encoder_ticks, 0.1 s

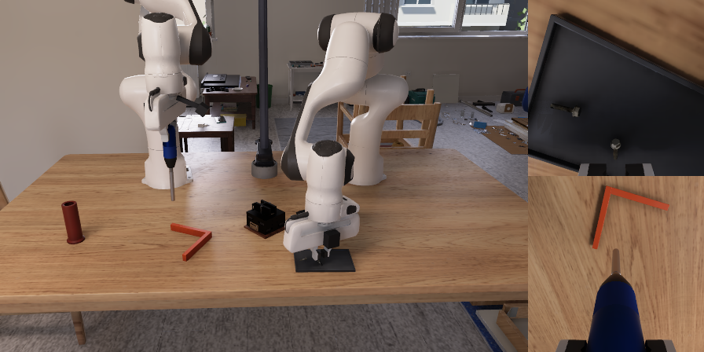R joints 4 -20 9 144 4 56 -69, 471 -259 309, 0 -1 -100, 98 -17 0, 34. L joints 27 37 -4 114 5 29 44, 615 121 34, 1 -1 -100, -41 91 -1, 11. Camera 1541 -49 631, -92 3 -38, 3 100 0
2097,1815,2153,3683,2088,2690,1264,34,2356,2471,2006,3343,2103,2376,2552,11

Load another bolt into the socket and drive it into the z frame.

2097,1814,2153,3682,2088,2692,1264,0,2350,2472,2006,3332,2102,2388,2546,11
